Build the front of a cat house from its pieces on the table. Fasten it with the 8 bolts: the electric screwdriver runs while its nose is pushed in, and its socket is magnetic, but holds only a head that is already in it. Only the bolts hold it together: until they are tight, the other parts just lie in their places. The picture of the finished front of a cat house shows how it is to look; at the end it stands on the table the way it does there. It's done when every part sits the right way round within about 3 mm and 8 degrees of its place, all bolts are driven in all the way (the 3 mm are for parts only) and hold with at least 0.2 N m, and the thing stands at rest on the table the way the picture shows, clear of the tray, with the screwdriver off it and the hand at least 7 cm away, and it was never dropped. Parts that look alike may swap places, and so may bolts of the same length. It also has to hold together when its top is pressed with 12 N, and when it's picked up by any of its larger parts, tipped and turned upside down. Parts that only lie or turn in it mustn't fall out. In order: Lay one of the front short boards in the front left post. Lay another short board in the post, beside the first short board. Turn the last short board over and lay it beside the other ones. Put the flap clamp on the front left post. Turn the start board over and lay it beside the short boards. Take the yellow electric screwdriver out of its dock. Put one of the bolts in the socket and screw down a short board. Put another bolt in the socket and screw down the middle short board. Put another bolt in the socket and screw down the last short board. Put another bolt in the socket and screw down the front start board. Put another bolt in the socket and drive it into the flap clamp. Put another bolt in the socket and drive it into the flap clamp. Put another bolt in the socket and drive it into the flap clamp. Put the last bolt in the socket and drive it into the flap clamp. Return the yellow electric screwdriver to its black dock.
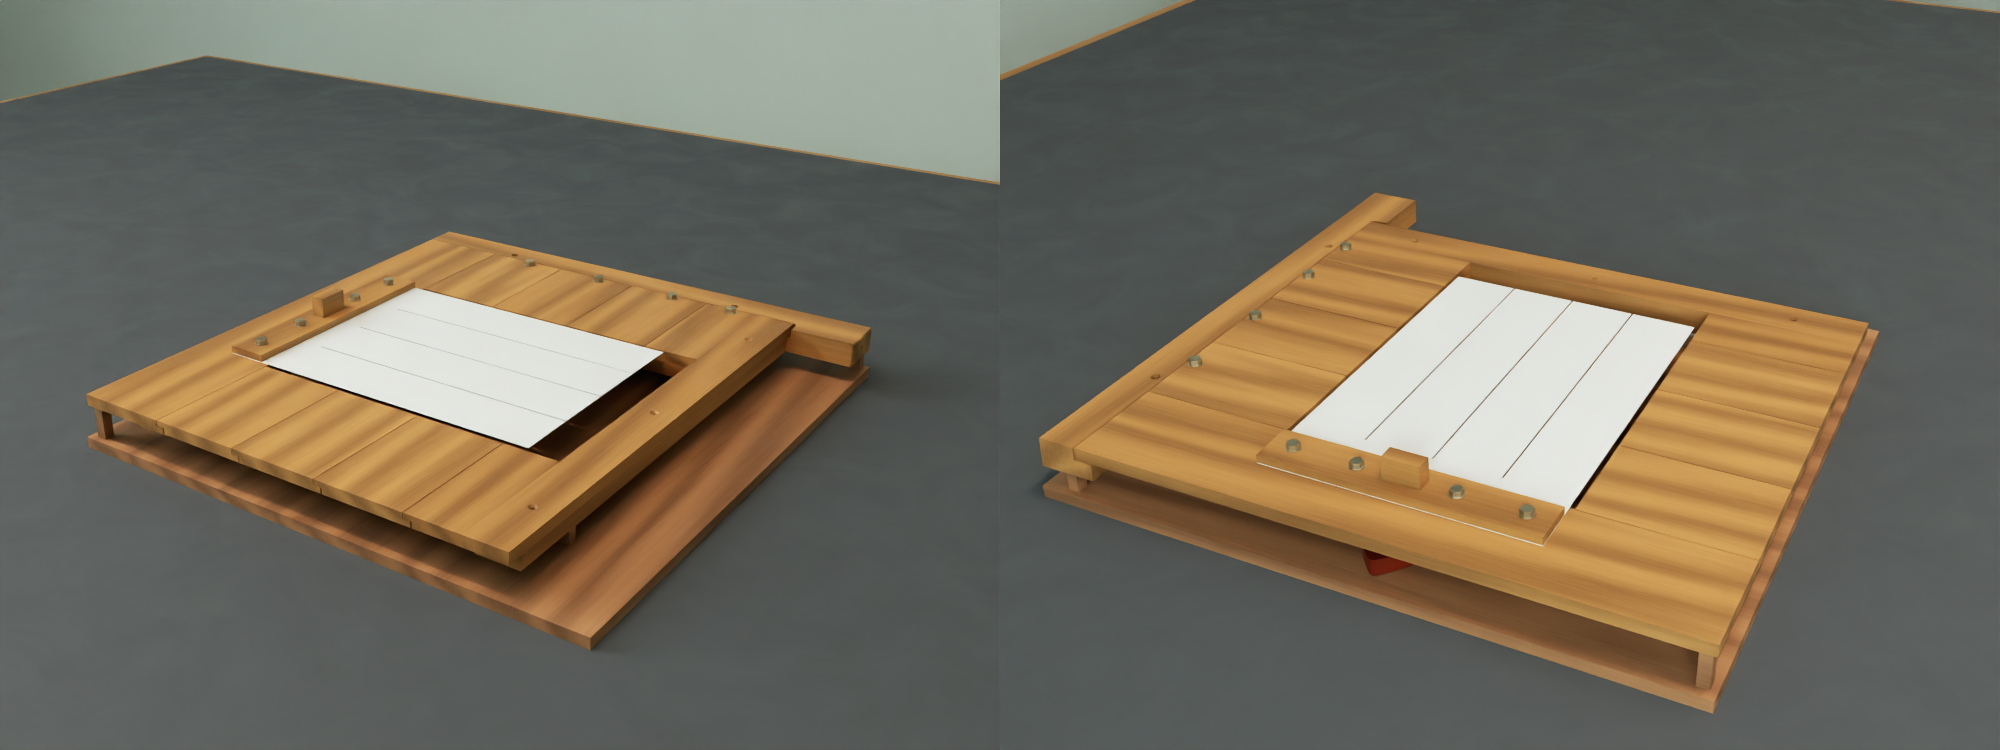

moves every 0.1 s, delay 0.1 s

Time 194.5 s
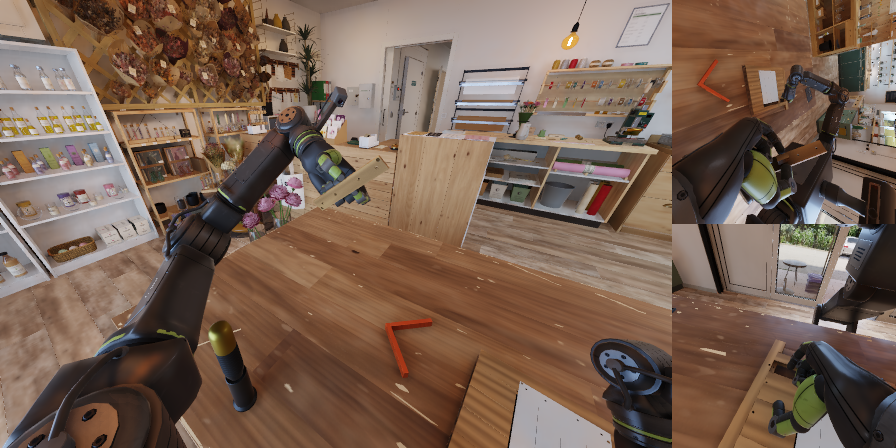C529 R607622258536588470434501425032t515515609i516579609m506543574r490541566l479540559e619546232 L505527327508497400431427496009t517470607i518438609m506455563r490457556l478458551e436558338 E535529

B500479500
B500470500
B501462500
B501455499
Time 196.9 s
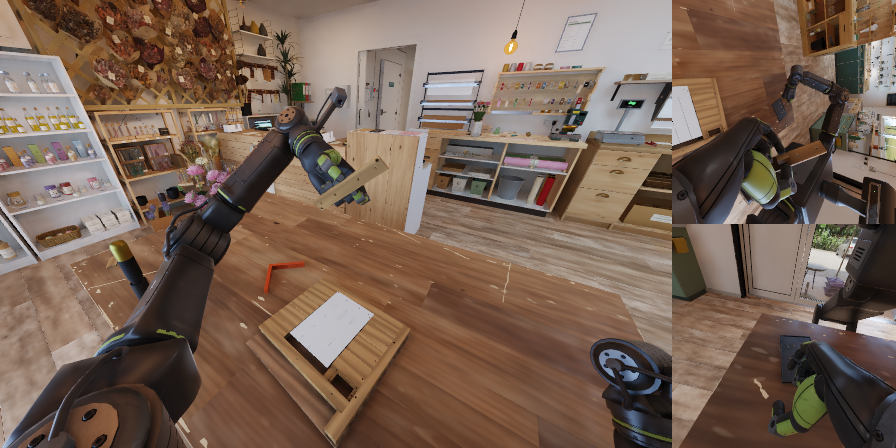C529 R607623259536588470434501425032t515515609i516579609m506543574r490541566l479540559e618546233 L504527327508497400431427496009t517470607i518438609m506455563r490457556l478458551e435558338 E535529

hold
hold
hold
hold
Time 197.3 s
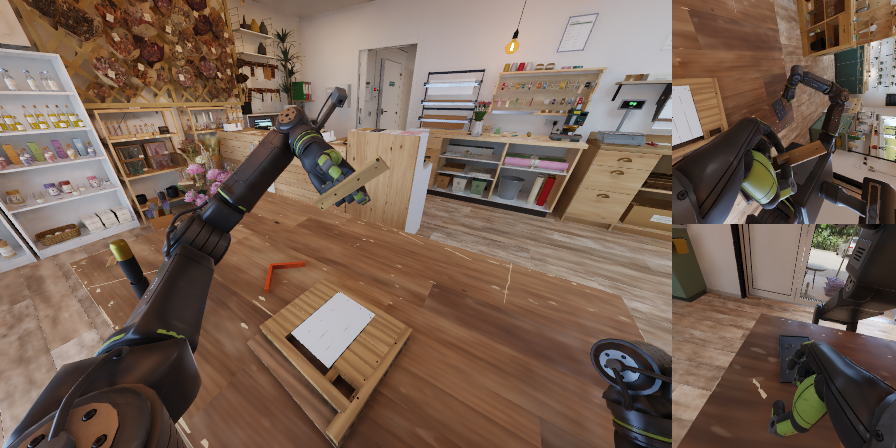C529 R607622258536588470434501425032t515515609i516579609m506543574r490541566l479540559e619546232 L505527327508497400431427496009t517470607i518438609m506455563r490457556l478458551e436558338 E535529

hold
hold
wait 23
L500500499501501499500
L501502500502502498500
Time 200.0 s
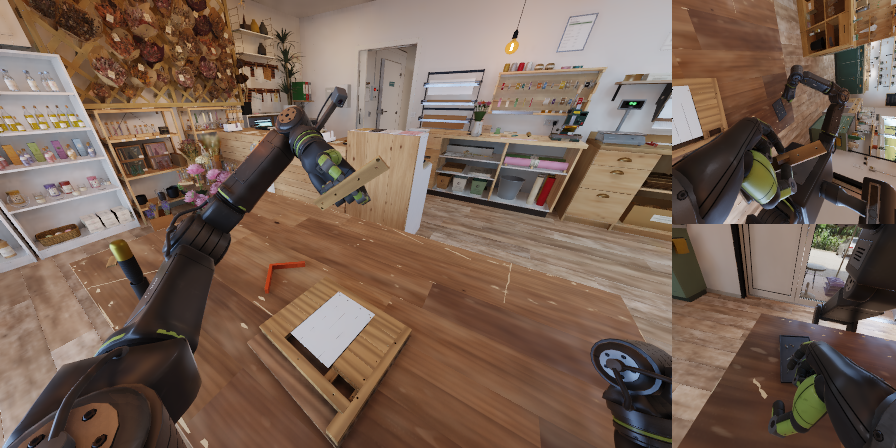C529 R607622258536588470434501425032t515515609i516579609m506543574r490541566l479540559e619546232 L505527327508497400431427496009t517470607i518438609m506455563r490457556l478458551e436558338 E535529

L502507501504504496500
L503512503506507494500
L503515505508510492500
L503517505509512490500
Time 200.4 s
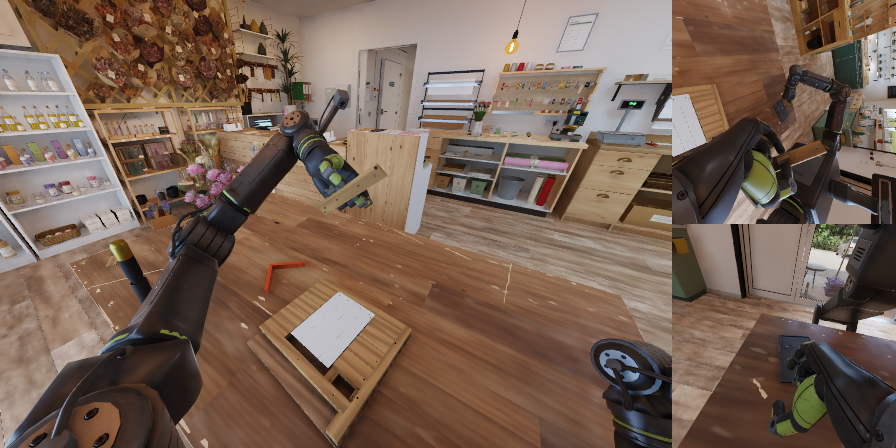C529 R607622258536588470434501425032t515515609i516579609m506543574r490541566l479540559e619546232 L505531328502502400427432497009t517470607i518438609m506455563r490457556l478458551e438559338 E535529

L503517505510512490500
L503518505510512490500e511497502
Re500500501 L503518505510513490500e504488501
L503518505509513490500e502483500
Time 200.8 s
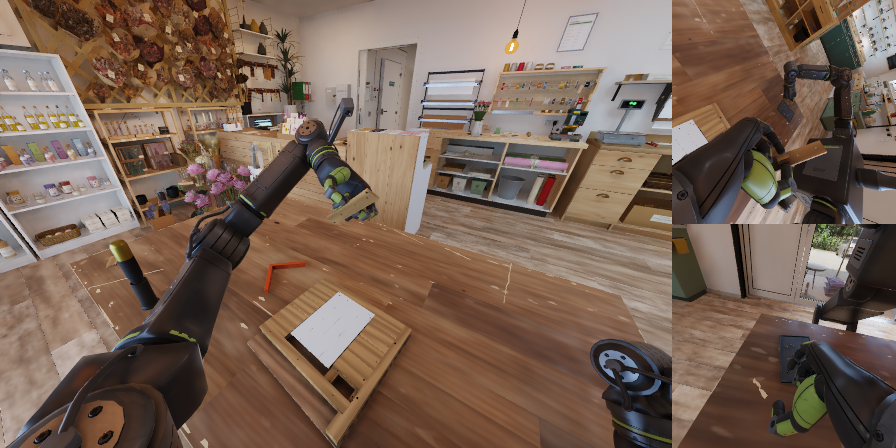C529 R607623258536588470434501425032t515515609i516579609m506543574r490541566l479540559e619546232 L506540331486517402418443502009t517470607i518438609m506455563r490457556l478458551e444562339 E535529

Re500504499 L502518505509513490500e503484500
L503515504509513489500e504481500
L503518505509513490500e506484500
L503514504509514490500e509483500
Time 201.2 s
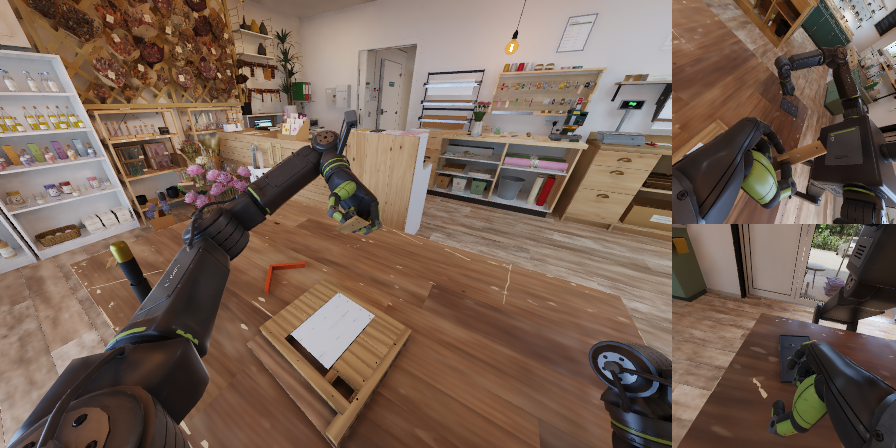C529 R607623258536588469434501425032t515515609i516579609m506543574r490541566l479540559e619546232 L506549334471532410412455513009t517470607i518438609m506455563r490457556l478458551e445554339 E535529

L503518504508514491500e509484499
L503519505508514491500e510486499
L502516504508515490500e512485499
L502516504507515491500e513487499
